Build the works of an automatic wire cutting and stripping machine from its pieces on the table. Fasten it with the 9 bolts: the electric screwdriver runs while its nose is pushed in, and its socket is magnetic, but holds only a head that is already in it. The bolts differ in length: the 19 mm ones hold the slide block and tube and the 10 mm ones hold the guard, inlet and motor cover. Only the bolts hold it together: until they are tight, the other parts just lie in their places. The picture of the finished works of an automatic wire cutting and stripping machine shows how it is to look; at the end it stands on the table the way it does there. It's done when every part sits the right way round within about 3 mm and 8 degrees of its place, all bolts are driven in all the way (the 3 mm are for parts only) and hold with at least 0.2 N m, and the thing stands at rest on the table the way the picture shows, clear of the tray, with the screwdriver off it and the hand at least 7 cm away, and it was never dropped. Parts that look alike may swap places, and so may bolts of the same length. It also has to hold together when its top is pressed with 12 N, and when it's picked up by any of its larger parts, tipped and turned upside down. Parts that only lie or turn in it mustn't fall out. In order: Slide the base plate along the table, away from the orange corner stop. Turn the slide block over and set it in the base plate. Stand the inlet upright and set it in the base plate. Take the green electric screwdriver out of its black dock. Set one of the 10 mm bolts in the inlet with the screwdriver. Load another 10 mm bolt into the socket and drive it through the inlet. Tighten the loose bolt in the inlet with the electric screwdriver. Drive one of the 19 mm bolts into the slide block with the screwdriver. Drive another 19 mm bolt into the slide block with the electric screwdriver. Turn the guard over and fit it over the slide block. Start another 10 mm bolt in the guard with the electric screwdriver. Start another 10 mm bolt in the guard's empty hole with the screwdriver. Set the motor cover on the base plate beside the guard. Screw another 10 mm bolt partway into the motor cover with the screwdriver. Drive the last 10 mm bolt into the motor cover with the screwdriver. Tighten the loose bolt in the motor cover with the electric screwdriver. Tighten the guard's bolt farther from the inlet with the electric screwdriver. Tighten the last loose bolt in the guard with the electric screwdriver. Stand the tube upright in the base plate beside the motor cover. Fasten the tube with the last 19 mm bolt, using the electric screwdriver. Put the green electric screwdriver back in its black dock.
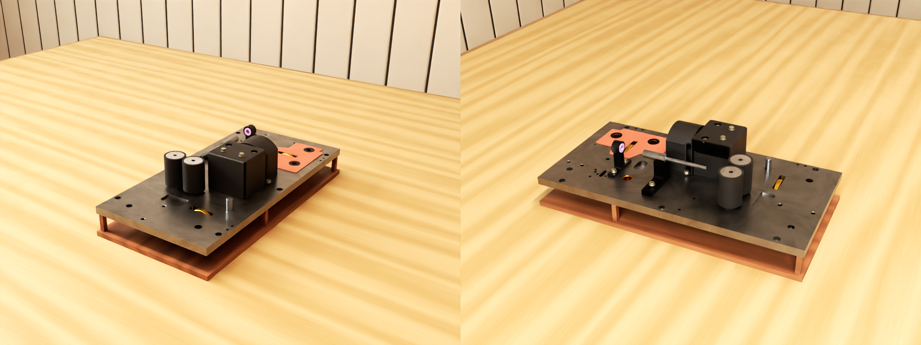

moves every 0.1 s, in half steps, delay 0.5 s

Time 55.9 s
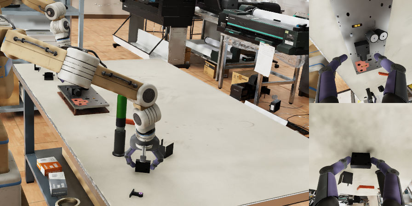C519 R505668577500591541400498504046t500469645i500532646e457577532 L415646739526595487592479532068t500543646i500458647e347556755

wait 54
R497492500
R496486498t500499500i500501500
R496476495500502500500
R497466492500504500500
R497456492498514507500
R497456492494528512500
R497464500491544519500
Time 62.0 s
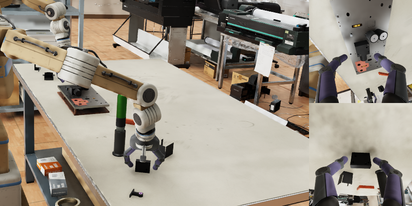C519 R505667577500591541400498504064t500460646i500540646e457577532 L415646739526595487592479532068t500543646i500458647e347556755

R498476504488558524500
R499486506486570528500
R496492505486576528500
R496492505484580526500
R498492507485582523500
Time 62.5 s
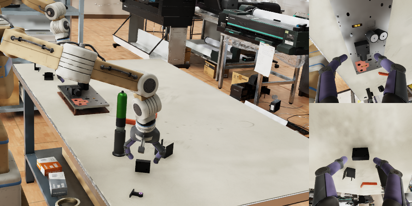C519 R505659575501592539401494515065t500459646i500541646e456573529 L415646739526595487592479532068t500543646i500458647e347556755

R498494507483582520500
R498496507483580517500e515490541
R498494507485582516500e515480544
R498492507485582513500e513478545
R498494507484584512500e513480548
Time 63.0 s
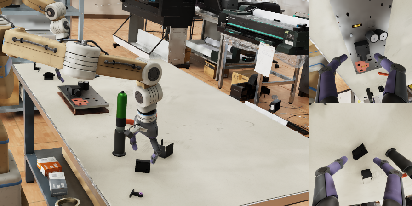C519 R505656576500596527432480570065t500459646i500541646e458572534 L415646739526596487592479532068t500543646i500458647e347556755

R496496505483584507500e511486549
R496492505482584506500e509488550
R498490507482584503500e509486556
R496496505483584500500e507494554
R499490506483584497500e505492554
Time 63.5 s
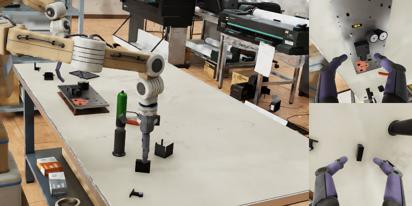C519 R505655578500599513500487599065t500459646i500541646e461569543 L415646739527595487592479532068t500543646i500458647e347556755

R496494505485582496500e502494558 Le506498498
R497498502482584493500
R498494507484578492500e498504558
R495502504486568491500 Le506504498
R497494502489552491500
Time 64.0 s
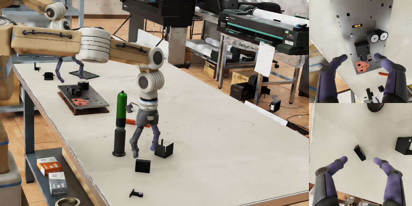C519 R505654579500600498569502573065t500459646i500541646e463565554 L415646739526596486592479532068t500543646i500458647e346557756

R498492501492536493500
R494500499496518498500
R496498498
hold
hold
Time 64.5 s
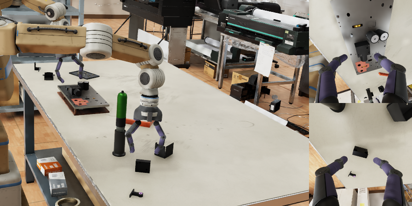C519 R505654580499599484599503512065t500459646i500541646e463565566 L415647739526596486592479532068t500543646i500458647e346557756

hold
hold
hold
hold
hold
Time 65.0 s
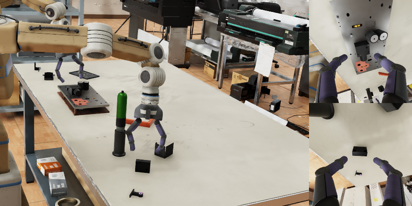C519 R506654581499598481600500495065t500459646i500541646e463566570 L415646739526595486592479532068t500543646i500458647e346556755

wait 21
R495504496
R495510496
R495522496
R495530496500502497500
R494538495
R492538493
R494534495
R493524498
R495514496
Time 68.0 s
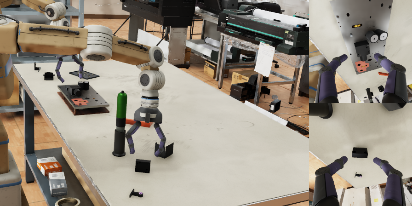C519 R506657580499598481600500495065t500459646i500541646e463568570 L415646739527595486592479532068t500543646i500458647e346556755

R498506497
R498502497
hold
hold
Rt500508500i500492500
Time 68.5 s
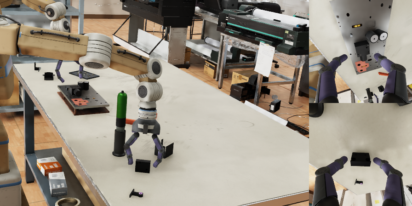C519 R505666580500598481600499494065t500459646i500541646e462574570 L415646739526595486592479532068t500543646i500458647e346556755

Rt500512500i500488500
Rt500512500i500488500
Rt500501500i500498500
Rt500507498i500488497
Rt500519495i500473491
Rt500529490i500460483
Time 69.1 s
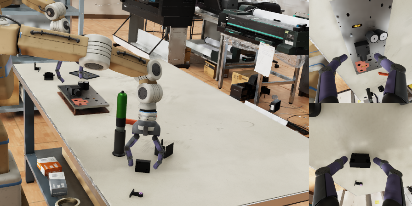C519 R505667580500598481600499494063t500460646i500540646e462575570 L415646739526595486592479532068t500543646i500458647e346556755

hold
Rt500529489i500460482
Ri500461483
Rt500527490i500462484
Rt500526491i500463485
Rt500525491i500464485
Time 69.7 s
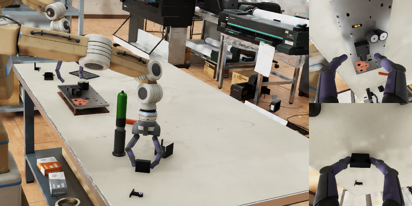C519 R505667580500598481600499494041t500471645i500528646e462575570 L415646739526595486592479532068t500543646i500458647e346556755

hold
Ri500465486
Rt500524492
hold
hold
hold
Ri500466487
hold
Rt500523492
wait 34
R496494498
R496490498
R496484498
R497472500502500499500
R499456506506498498500
R505436516514496495500
R508422524520496493500
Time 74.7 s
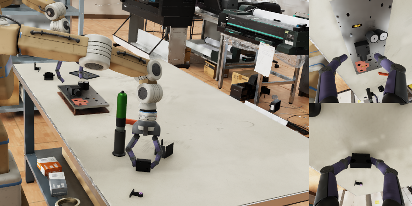C519 R505667580500598481600499494040t500472645i500528646e462575570 L415646739526595486592479532068t500543646i500458647e346556755

R510416535526494491500i500467487e498446457
R509414543530490490500 Le506500498
R505412548532488489500e492456449
R498418548533488491500
R498412558535486490500
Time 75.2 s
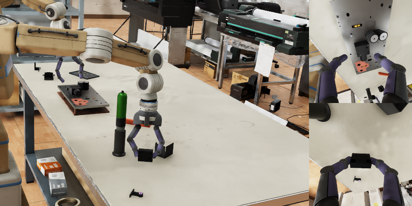C519 R506657582503599488600497496040t500472645i500528646e463568565 L415646739526595486592479532068t500543646i500458647e346556755

R494422564535484490500
R491426569533482488500
R486430572533482491500
R480434574531482492500
R475440580531480492500
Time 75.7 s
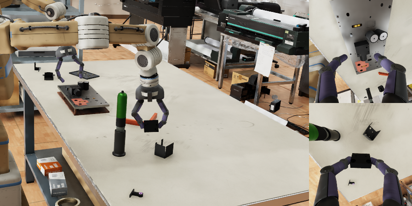C519 R509635595512598515599488503040t500472645i500528646e462556550 L415646739527595486592479532068t500543646i500458647e346556755

R470446584531480495500e501500502
R465452585529480496500
R460456584529478499500
R453462581527478500500
R447462581525478504500
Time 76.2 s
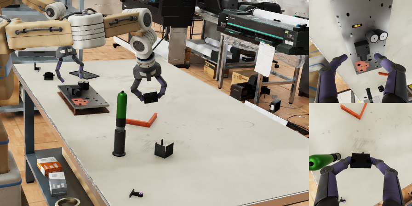C519 R506617614515588544596476513040t500472645i500528646e460554543 L415646739526595486592479532068t500543646i500458647e346556755

R443466578525480507500e507510527
R437476580524480510500
R435484577524480512500
R433492571523480515500
R430494564524482520500
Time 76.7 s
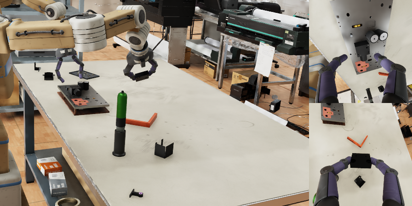C519 R496606637507574567592470524040t500472645i500528646e460555544 L415646739526596487592479532068t500543646i500458647e347556755

R425498560522482523500
R420502556523484528500e504546529
R415508550525486531500
R412516539525488534500
R421516528523492535500
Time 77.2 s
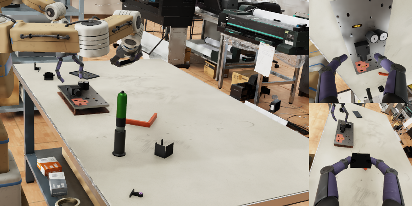C519 R479601657486559580590474535040t500472645i500528646e462560551 L415646739526595486592479532068t500543646i500458647e347556755

R431516521521494532500
R449512512517496523500
R464508504512498516500
R482502499
hold
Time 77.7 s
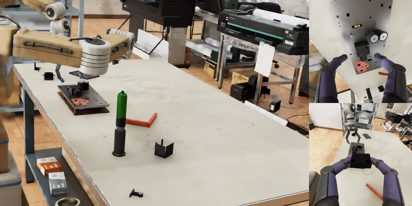C519 R458603671463535586590490542040t500472645i500528646e463574556 L415646739527595486592479532068t500543646i500458647e346556755

hold
R499498498
hold
hold
B500506500
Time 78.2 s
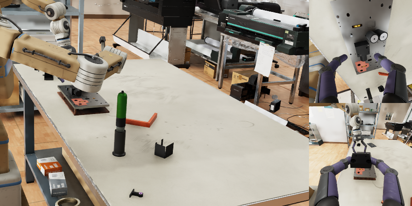C519 R448606673457520588590500544040t500472645i500528646e460587556 L415646739527595486592479532068t500543646i500458647e347556755

B501516500
B503529500
B504541500
B504551500
B504558500
B505564500
B506567501
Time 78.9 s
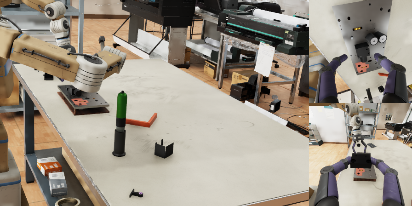C519 R447606676457520588590500544040t500472645i500528646e459587559 L414646742526596487592479532068t500543646i500458647e345556758

B506567501
B505564500
B504558500
B504551500
B503541500
